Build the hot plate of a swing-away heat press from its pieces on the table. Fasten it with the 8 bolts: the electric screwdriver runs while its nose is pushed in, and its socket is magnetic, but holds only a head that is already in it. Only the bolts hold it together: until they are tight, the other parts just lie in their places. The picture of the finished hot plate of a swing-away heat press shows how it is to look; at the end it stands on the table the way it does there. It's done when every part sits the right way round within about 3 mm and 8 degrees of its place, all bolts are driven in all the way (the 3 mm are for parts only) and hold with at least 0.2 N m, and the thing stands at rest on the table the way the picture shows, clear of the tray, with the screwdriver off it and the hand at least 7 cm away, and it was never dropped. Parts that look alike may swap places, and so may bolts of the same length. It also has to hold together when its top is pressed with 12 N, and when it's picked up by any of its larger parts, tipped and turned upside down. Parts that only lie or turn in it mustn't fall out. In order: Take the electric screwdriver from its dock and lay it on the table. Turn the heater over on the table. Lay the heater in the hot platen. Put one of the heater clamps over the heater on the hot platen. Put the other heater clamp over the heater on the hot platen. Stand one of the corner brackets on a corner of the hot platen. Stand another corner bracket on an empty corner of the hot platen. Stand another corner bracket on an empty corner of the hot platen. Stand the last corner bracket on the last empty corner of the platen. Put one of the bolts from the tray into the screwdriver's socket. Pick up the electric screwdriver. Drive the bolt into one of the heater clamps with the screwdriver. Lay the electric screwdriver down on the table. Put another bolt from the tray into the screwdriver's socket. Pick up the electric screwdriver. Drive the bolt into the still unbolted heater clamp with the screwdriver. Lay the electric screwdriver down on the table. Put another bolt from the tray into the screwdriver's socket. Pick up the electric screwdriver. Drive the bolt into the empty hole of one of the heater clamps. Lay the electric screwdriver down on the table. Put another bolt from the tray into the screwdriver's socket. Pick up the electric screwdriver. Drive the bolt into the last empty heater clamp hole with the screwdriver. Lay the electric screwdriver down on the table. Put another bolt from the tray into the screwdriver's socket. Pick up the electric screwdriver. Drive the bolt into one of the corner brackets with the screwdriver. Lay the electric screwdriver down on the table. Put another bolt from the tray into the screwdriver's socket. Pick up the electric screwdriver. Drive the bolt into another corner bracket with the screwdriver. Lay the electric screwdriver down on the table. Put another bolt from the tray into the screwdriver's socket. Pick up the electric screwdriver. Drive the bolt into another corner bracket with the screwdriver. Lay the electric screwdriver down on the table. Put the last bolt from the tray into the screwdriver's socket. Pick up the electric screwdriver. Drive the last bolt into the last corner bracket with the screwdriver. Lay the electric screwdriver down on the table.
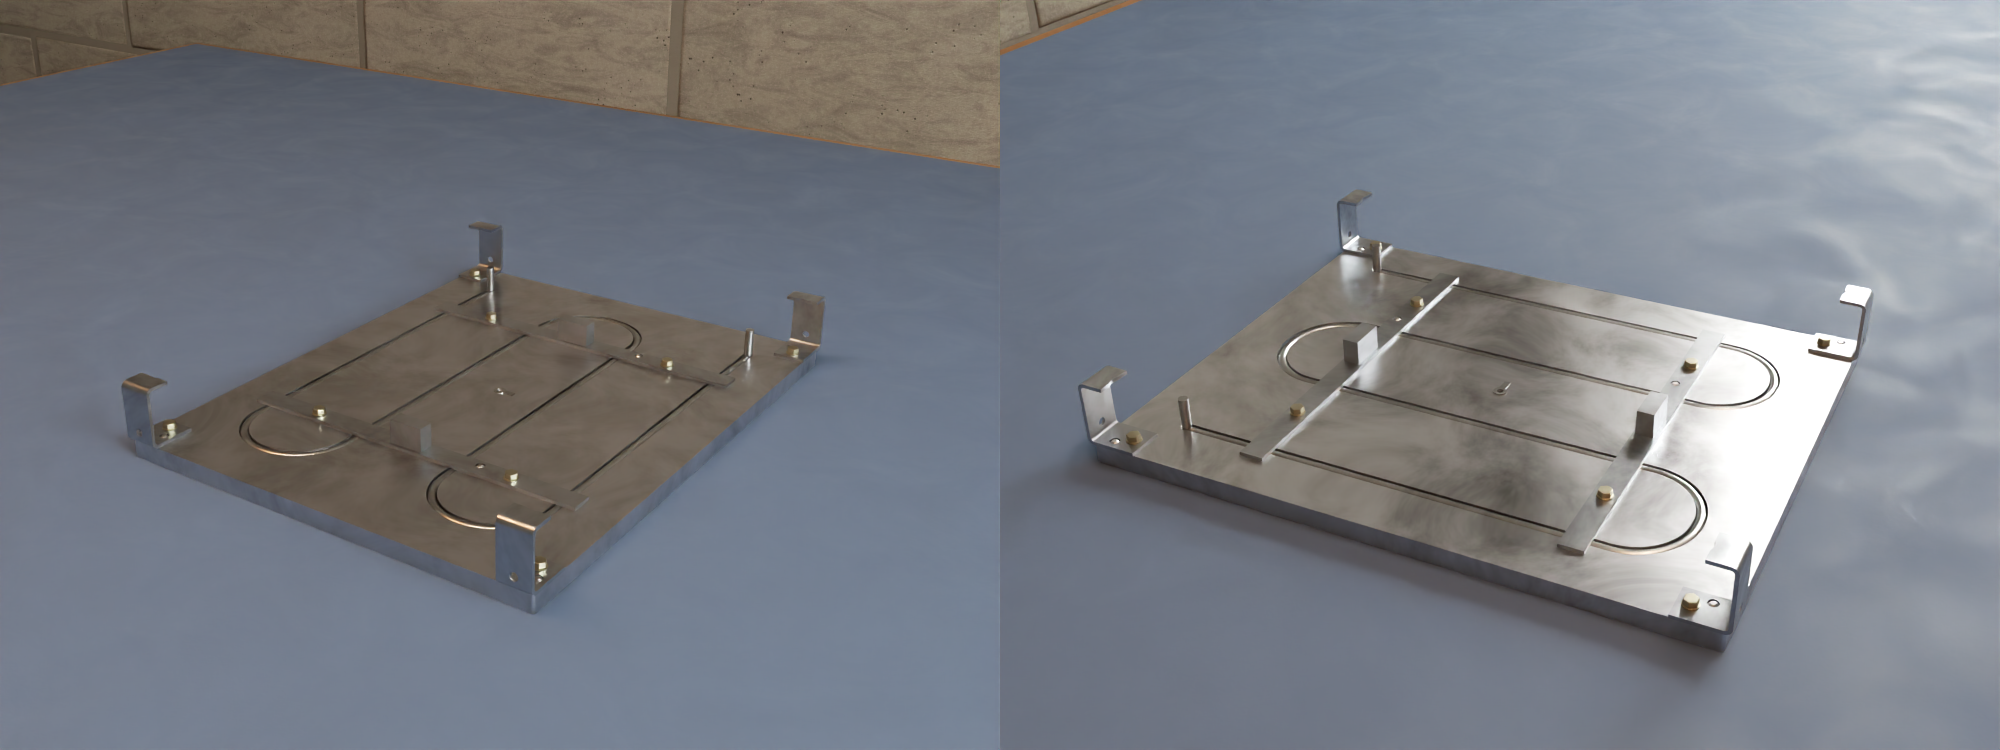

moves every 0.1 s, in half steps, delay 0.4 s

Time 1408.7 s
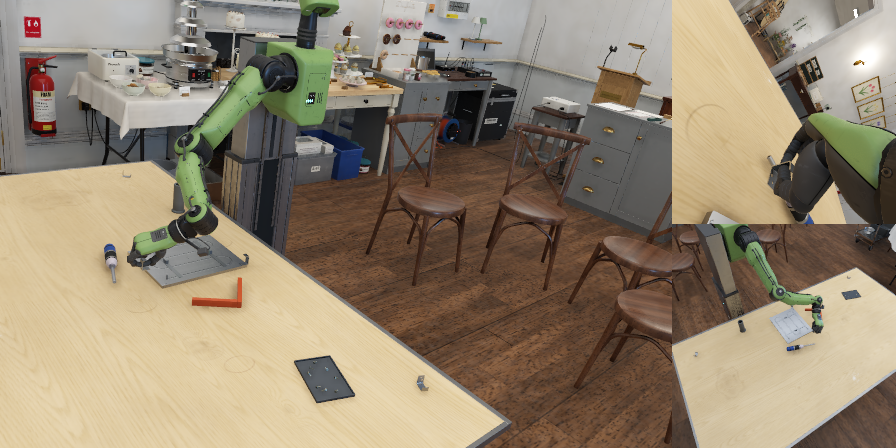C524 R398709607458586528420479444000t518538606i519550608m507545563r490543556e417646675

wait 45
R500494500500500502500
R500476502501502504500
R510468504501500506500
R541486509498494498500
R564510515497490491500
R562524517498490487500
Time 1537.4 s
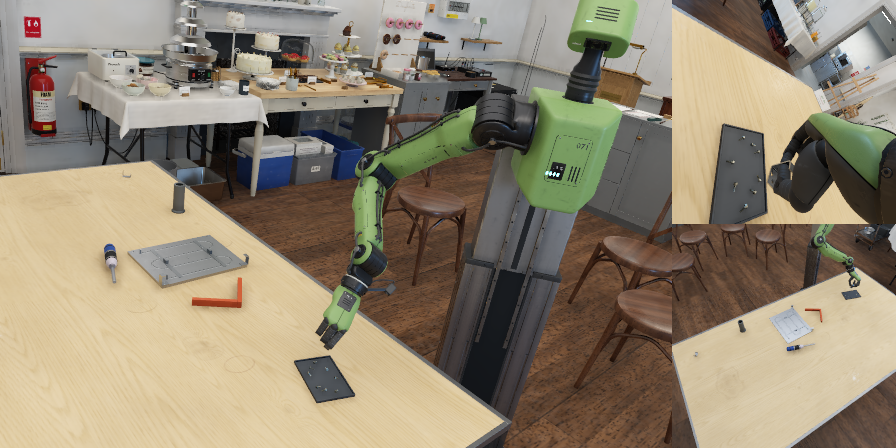C524 R524703537465594507475498403000t518539606i520550607m507545563r490543556e547624622

R440500542501538504500
R445500547501536504500
R449502548501536506500
R451502550501538506500
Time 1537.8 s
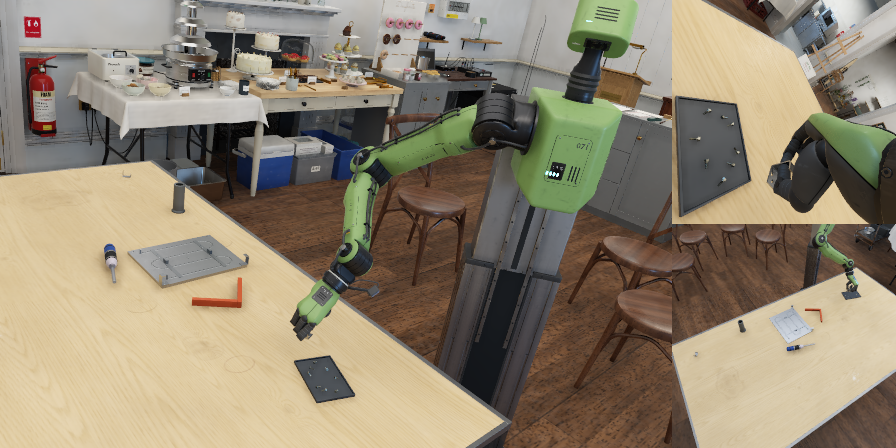C524 R510704544468593518450500414000t518539606i520550607m507545563r490543556e543621620

R454506553501538506500
R458508556501538506500
R460506558501536508500
R462504558501536508500
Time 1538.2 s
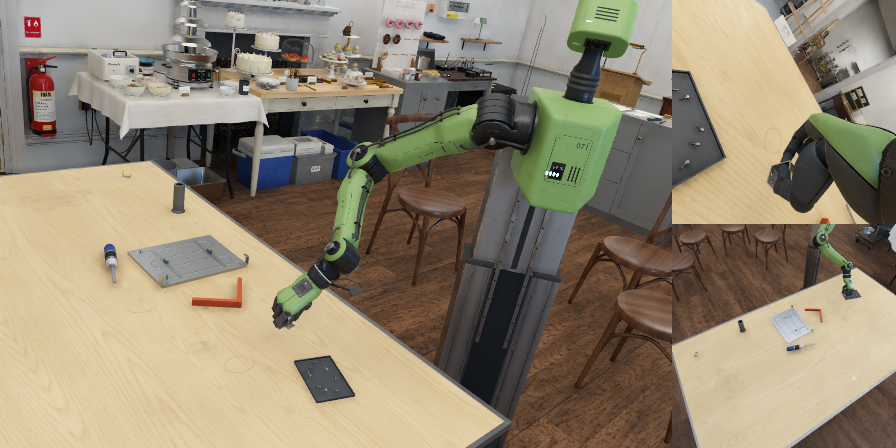C524 R499705554472592527429499430000t518539606i520550607m507545563r490543556e541619619

R465502563500536510500
R468504568498536510500
R470502570500536512500
R472502570500536512500
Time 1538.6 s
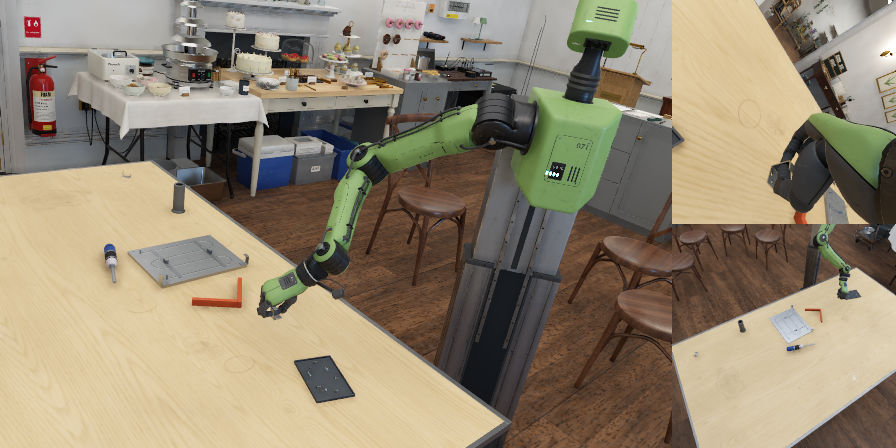C524 R490706566476591534412495452000t518539606i520550607m507545563r490543556e541619618

R474502569500536514500
R476502571500536514500
R481500564500532512500
R486500556502526513500
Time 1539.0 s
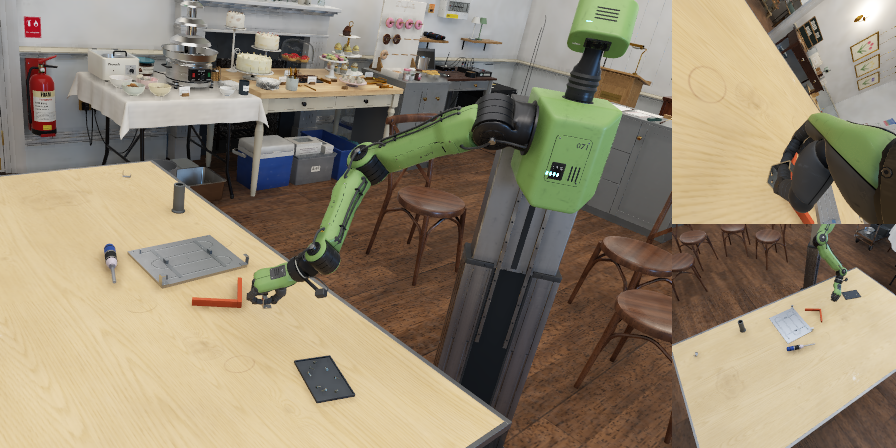C524 R484707580479589540404488476000t518539606i520550607m507545563r490543556e541619619

R494498535501516508500
hold
R500498502
hold
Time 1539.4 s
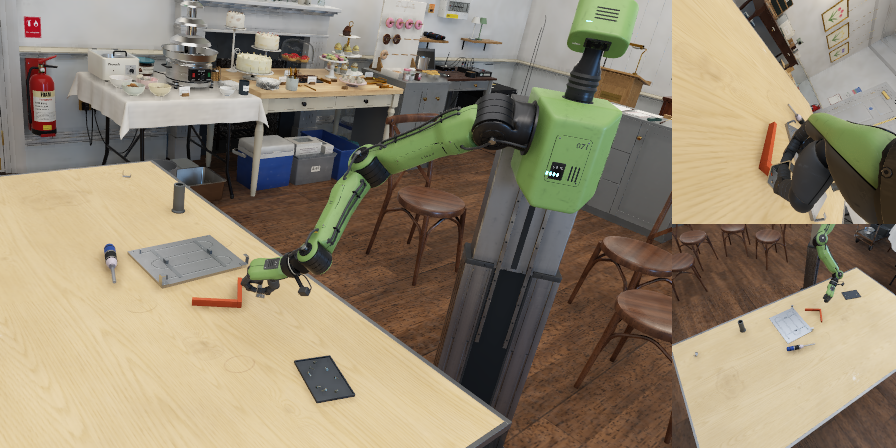C524 R479708594481588544402479501000t518539606i520550607m507545563r490543556e542620619

hold
hold
R501498496 B500500503
R502498488500498500500 B500500511
R501496472500496498500 B500500522
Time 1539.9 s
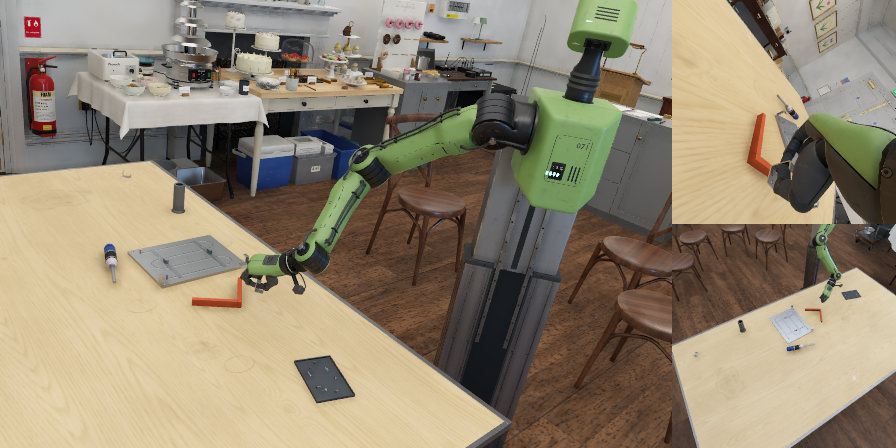C524 R478708599482587546403475508000t518539606i520550607m507545563r490543556e542620619

R502494454501494496500 B500500534
R503492446499492496500 B500500543
R506492444499490496500 B500500552
R508492451499492496500 B500500560
R512494455499492496500 B500500568
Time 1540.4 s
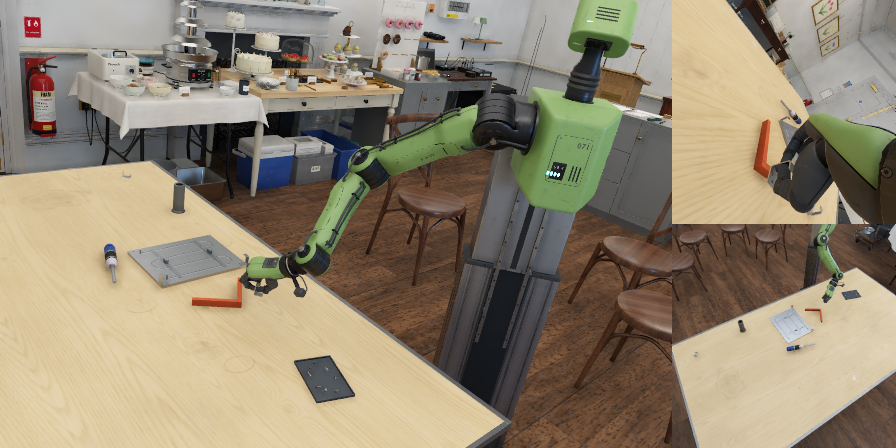C524 R478708592480587545403476504000t518539606i520550607m507545563r490543556e541621615

R513494458499492496500 B500500574
R512494464501494496500 B500500578
R511494471500494498500 B500500582
R509496481 B500500584
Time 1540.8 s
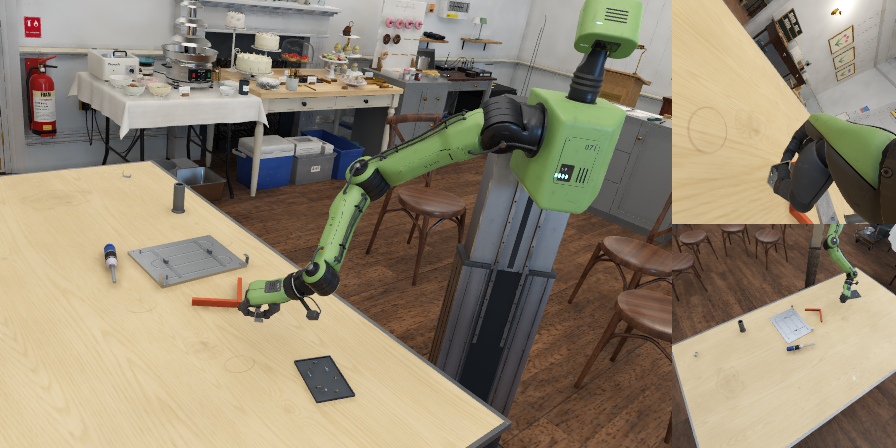C524 R483706557474588540404479484000t518539606i520550607m507545563r490543556e540622596

R508496487498496498500 B500500584
R507498493 B500500583
R502498500500500500500 B500500581
R497500504 B500500577
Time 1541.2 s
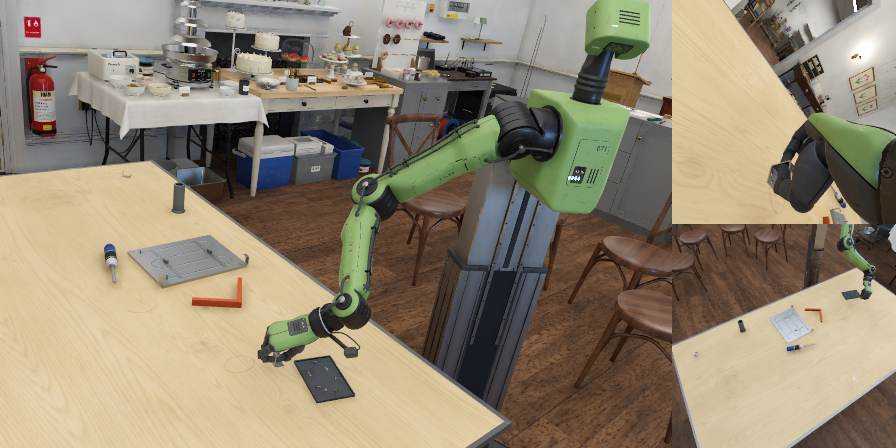C524 R499705514467589532411481459000t518539606i520550607m507545563r490543556e544624570

R490502510500502502500 B500500572
R485502516500504502500 B500500566
R479502519498506502500 B500500559
R474504520498506502500 B500500551
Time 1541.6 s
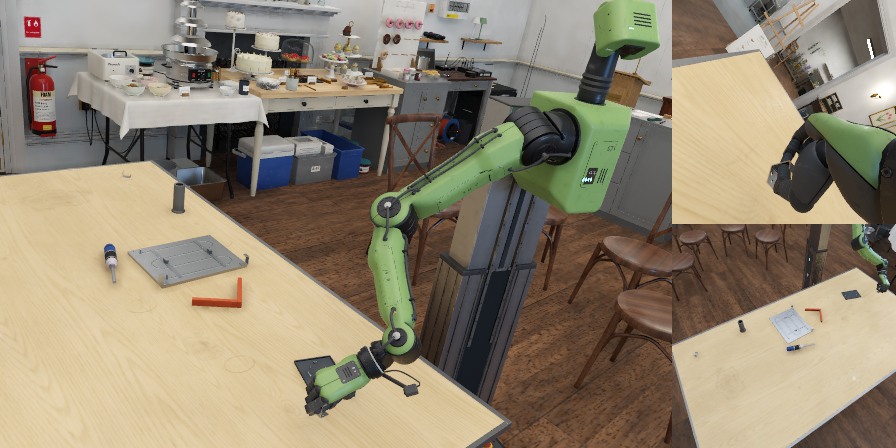C524 R525705479460589522424482437000t518539606i520550607m507545563r490543556e554624545

R467504525497506504500 B500500541
R463506528497508504500 B500500530
R456506531497508504500 B500500520
R454508533497510504500 B500500510
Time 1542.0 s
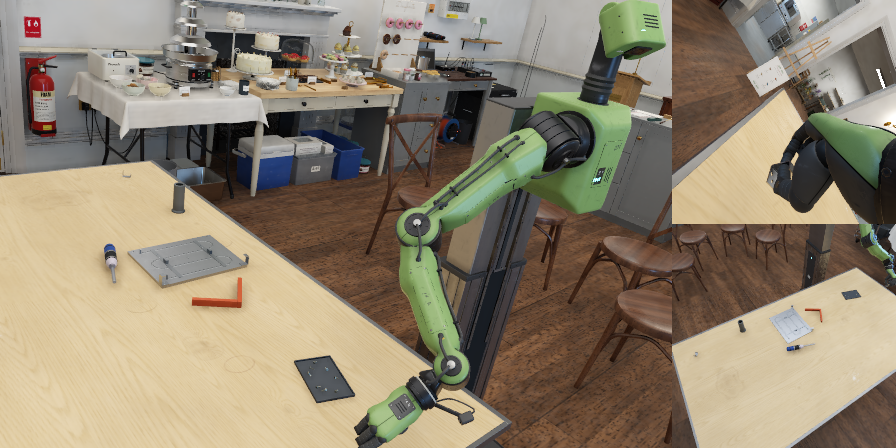C524 R547705459456589514436481426000t518539606i520550607m507545563r490543556e564623528

R456506531499508504500 B498500502
R463506528499508504500 B494500498
R472504522 B488500497
R483502515498504500500 B482500497
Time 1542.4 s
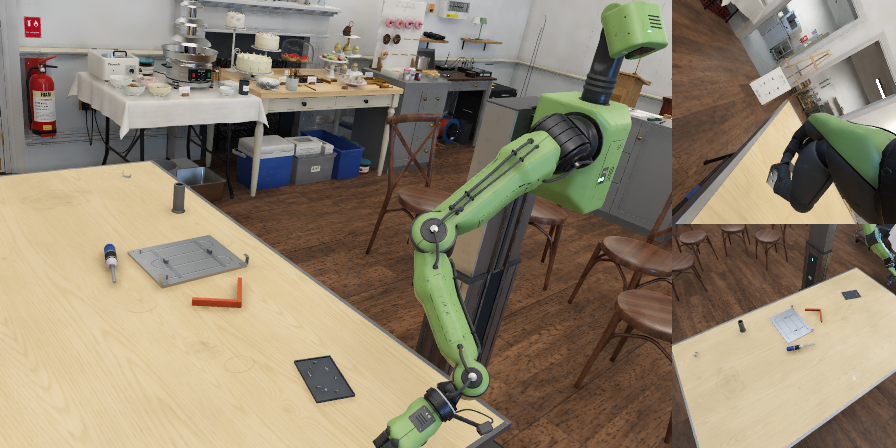C524 R553707455454588511440478423000t518539606i520550607m507545563r490543556e569622522

R490500509 B477500497
R495500505 B472500496
R497500504 B466500495
R497500504 B461500495
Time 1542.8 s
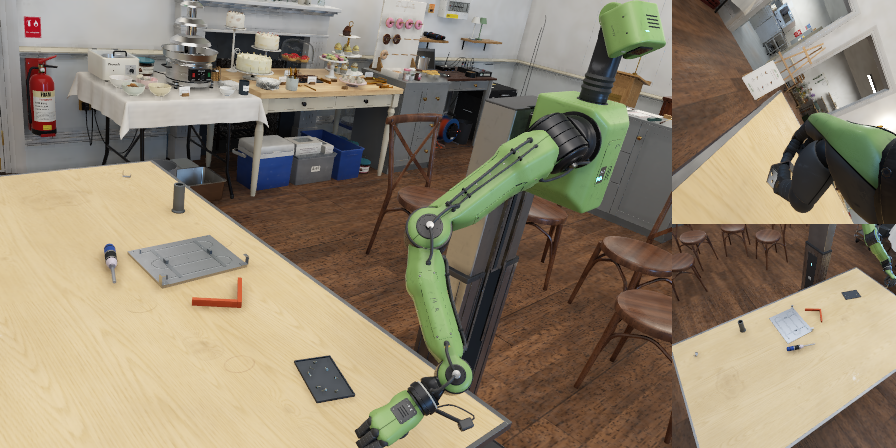C524 R544708462452587513437476427000t518539606i520550607m507545563r490543556e565621526

R495500503500500500500 B456500494
R495500503 B452500493
R497500504500502500500 B447500493
R497500504 B444501492
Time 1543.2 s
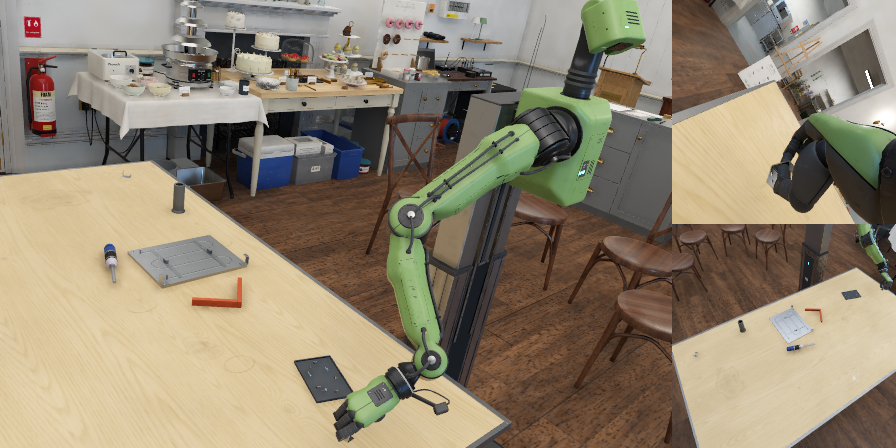C524 R534708472452587513435475428000t518539606i520550607m507545563r490543556e556620535

R497498504 B440501492
R497498504500500500500 B436501492
R500498500 B433500494
B431501492
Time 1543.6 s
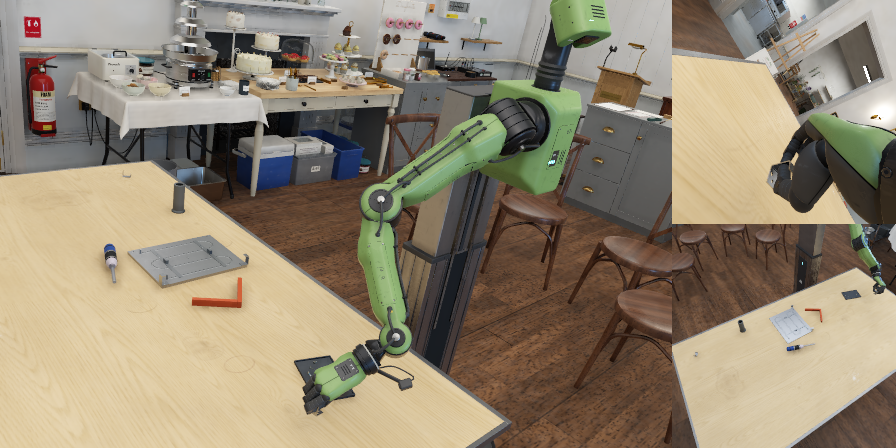C524 R517708489452587514434475429000t518539606i520550607m507545563r490543556e542620551

R500500500 B428501491
R495500503 B426501490
R497500504 B425501492
B424501490
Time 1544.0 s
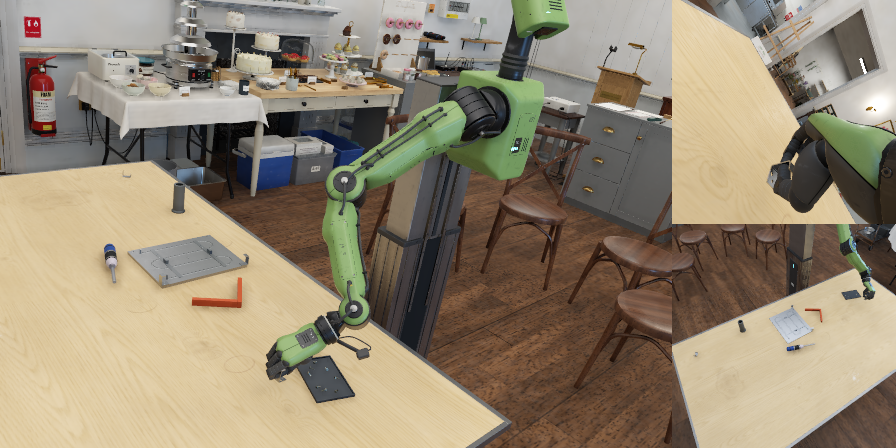C524 R497708512453587515432475431000t518539606i520550607m507545563r490543556e523620573

B422501491
B421501491
B422501491
B423501491
